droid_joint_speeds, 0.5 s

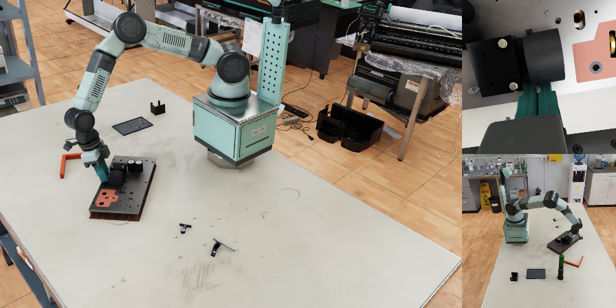R joints 31 65 28 87 -24 47 -132, 487 -111 56, -18 18 -97, 70 72 1, 6. Camera 1001 1020 933, -59 -60 -54, -74 68 5

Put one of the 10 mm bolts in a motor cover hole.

[0.00, 0.01, 0.00, 0.00, 0.00, -0.01, 0.00, 0.78]
